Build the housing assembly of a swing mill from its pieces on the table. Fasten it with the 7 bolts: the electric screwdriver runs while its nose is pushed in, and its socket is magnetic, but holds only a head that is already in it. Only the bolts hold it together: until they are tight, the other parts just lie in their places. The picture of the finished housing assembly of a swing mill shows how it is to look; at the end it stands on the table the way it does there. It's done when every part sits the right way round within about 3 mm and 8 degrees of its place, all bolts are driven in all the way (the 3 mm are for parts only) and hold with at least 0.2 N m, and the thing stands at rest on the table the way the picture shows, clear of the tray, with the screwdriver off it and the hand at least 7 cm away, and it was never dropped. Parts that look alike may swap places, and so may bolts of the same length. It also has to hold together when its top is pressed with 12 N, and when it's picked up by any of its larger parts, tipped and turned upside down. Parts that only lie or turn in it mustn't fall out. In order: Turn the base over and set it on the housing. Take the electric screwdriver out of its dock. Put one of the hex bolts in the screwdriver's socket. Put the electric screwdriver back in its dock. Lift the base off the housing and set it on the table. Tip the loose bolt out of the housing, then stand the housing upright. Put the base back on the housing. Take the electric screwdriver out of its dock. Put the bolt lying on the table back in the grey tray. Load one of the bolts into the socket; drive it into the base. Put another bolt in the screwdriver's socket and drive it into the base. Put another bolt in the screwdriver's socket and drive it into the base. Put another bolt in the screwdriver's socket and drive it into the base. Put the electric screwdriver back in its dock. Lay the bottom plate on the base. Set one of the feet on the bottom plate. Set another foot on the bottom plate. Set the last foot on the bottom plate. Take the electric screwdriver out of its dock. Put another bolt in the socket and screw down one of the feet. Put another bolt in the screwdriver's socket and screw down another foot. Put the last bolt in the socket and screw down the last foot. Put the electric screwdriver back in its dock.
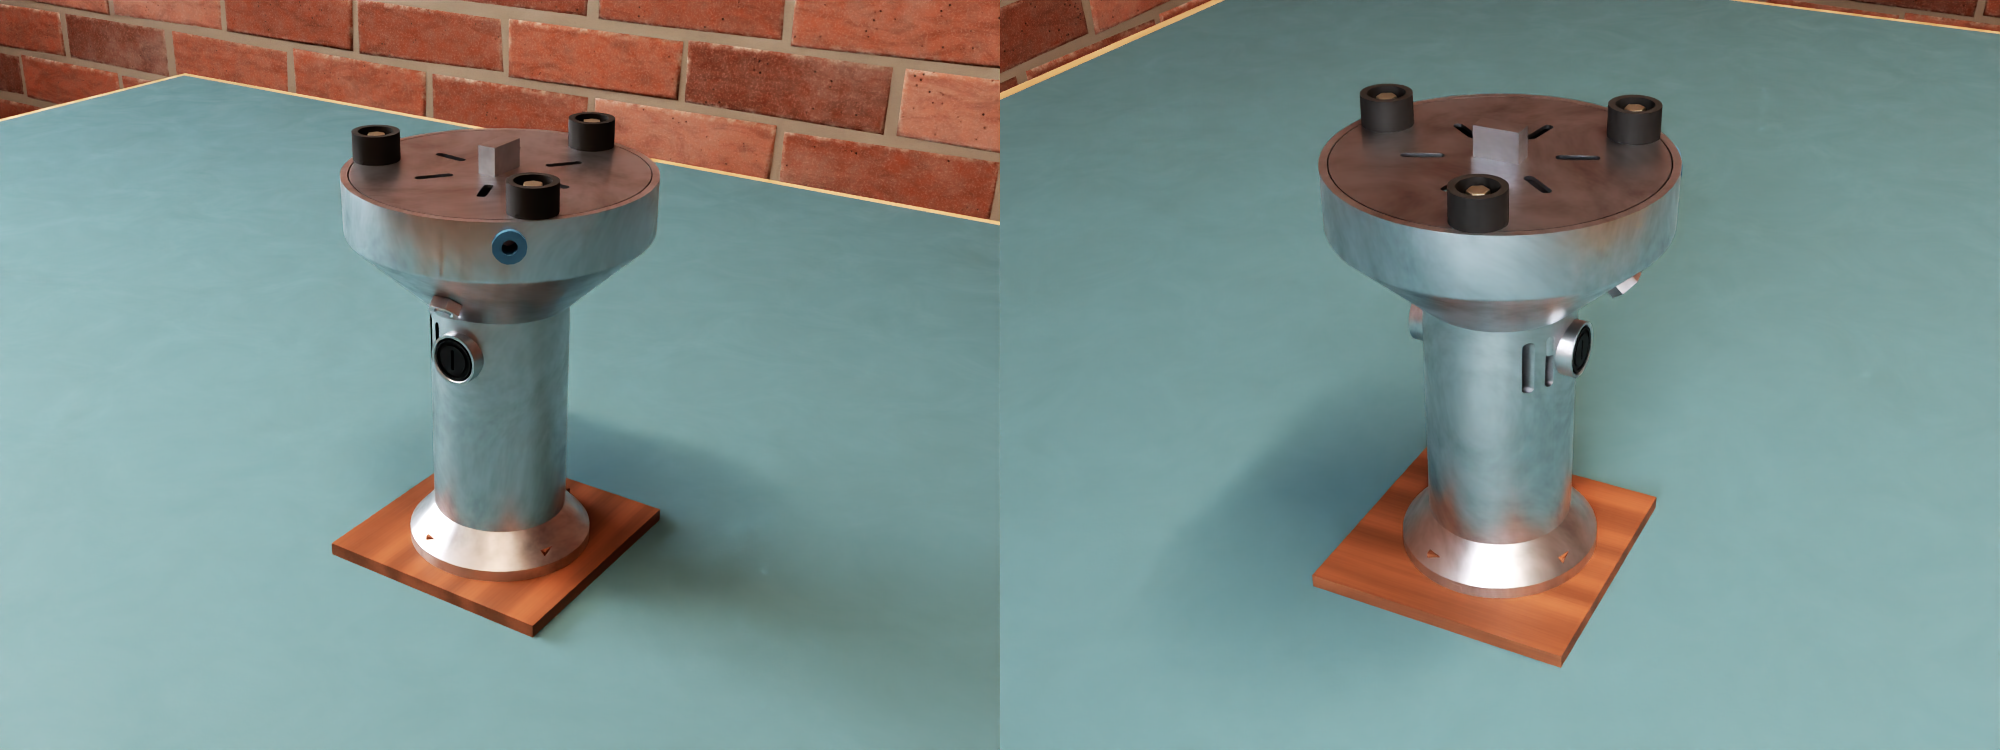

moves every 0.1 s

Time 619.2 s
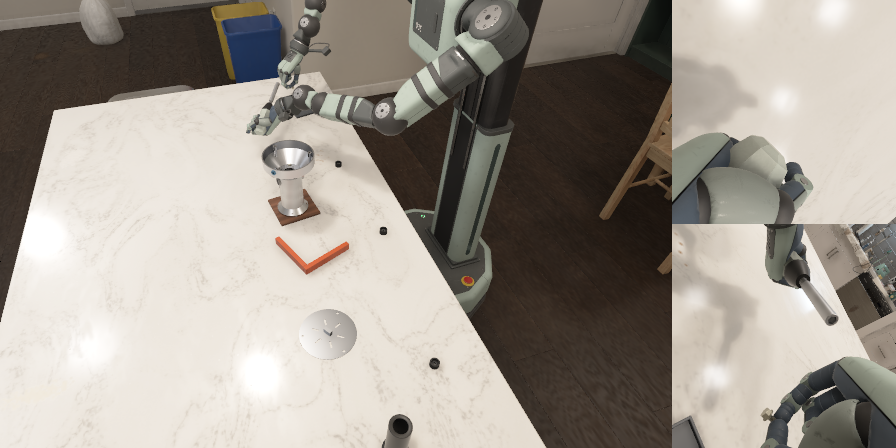C545 R461691603494600501431497427000t516535589i517545591m505538552r492536547e498579643 L431689543400494499507401484000t531449587i516470565m505473562r493476558e534654496

R498476496500526501500
R498477496500526500500
R498479496501526500500
R497481496501523500500
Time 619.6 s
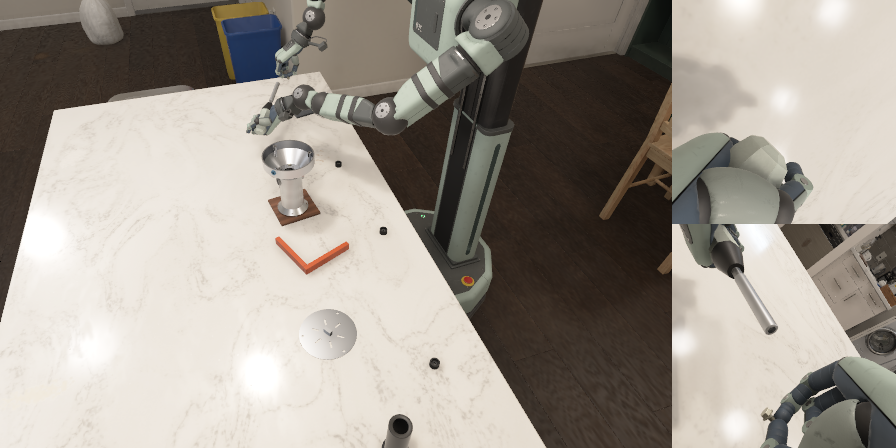C545 R459680601495600504406497465000t516535589i517545591m505538552r492536547e500570637 L431688543400494499507401484000t531449587i516470565m505473562r493476558e534654496

R497482496500520500500
R498485497500517500500
R499487498500515500500
R501491498500511500500
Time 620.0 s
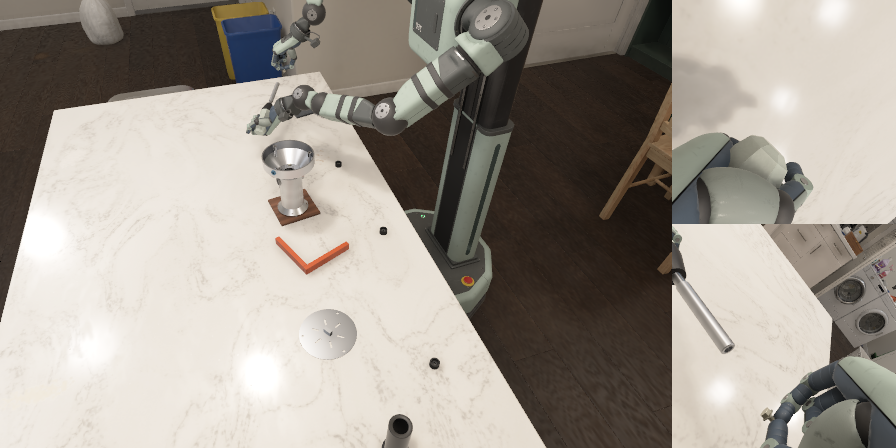C545 R457674600496600505400497491000t516535589i517545591m505538552r492536547e499562625 L431689543400494499506401484000t531449587i516470565m505473562r493476558e533654496

R501493498500507500500
R501496499500504500500
hold
hold
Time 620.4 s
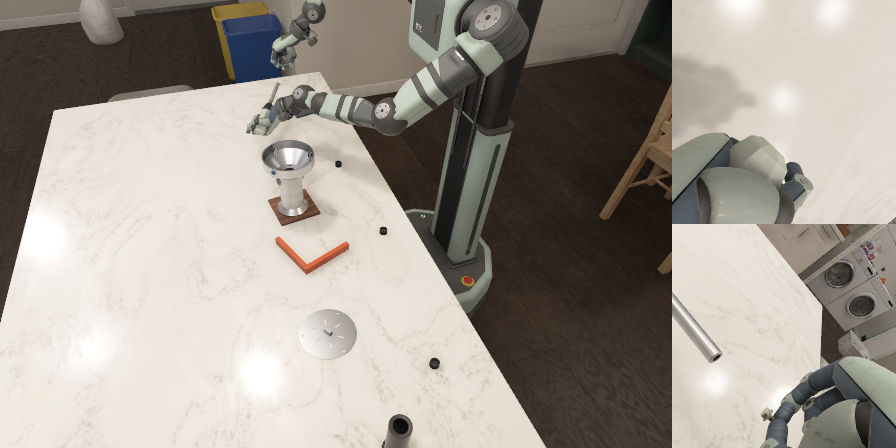C545 R457672600497600505400497498000t516535589i517545591m505538552r492536547e499560621 L431689543400494499506401484000t531449587i516470565m505473562r493476558e533654497

hold
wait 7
Rt502510495
hold
hold
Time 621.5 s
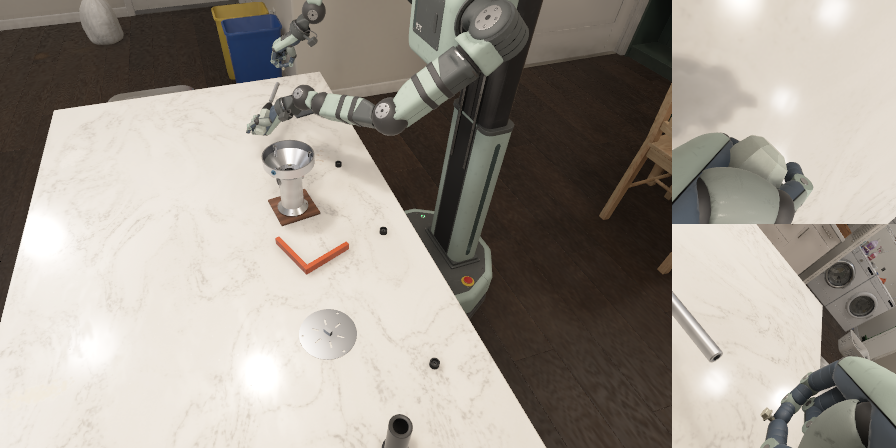C545 R457672600497600505400497498000t516535590i517545591m505538552r492536547e498560621 L431689543400494499506401484000t531449587i516470565m505473562r493476558e533654496

Ri502490493
Li501494477
R500500495500502500500 L502499500500501496500
R499502490500504500500 L502501500499502492500
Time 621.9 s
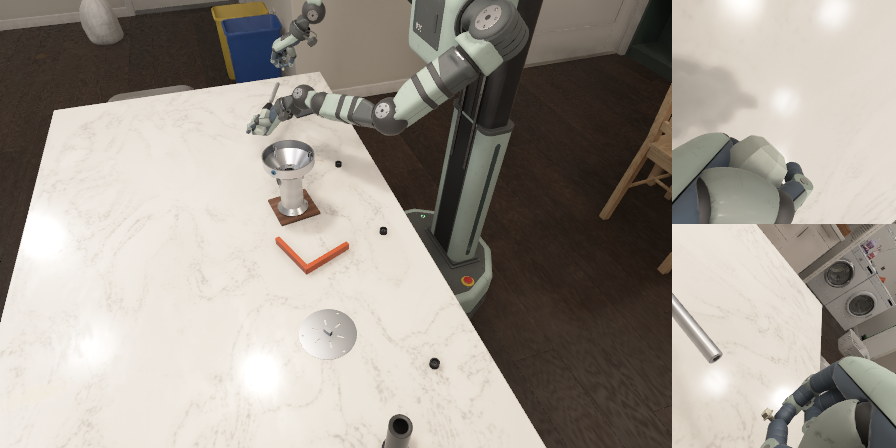C545 R457672600497600505400497498000t516535590i516545591m505538552r492536547e498560620 L431689543400494499506401485000t531449587i517470565m505473562r493476558e533654496

R498504485500505500500 L502502500498503489500
R497506483500506500500 L502503500498504487500r500489484
R497507484500505501500 L502503500498504486500
R497506486500504501500 L502502501498504487500i500494477
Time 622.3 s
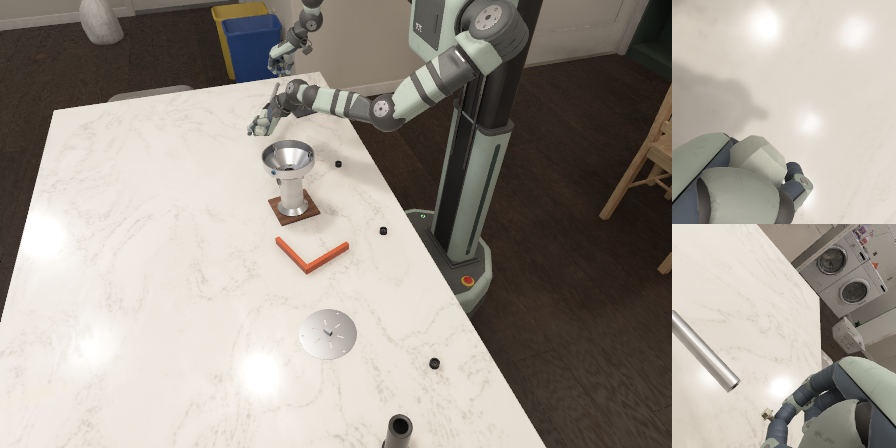C545 R455675592497600505400497507000t516535590i516545591m505538552r492536547e494563608 L432691544401514505486402488000t531449587i517470565m505473562r493476558e532652499

R498504489 L502501501498503489500
R500502491500501500500 L502500500499502492500
R501500495 L502499499500501495500
hold
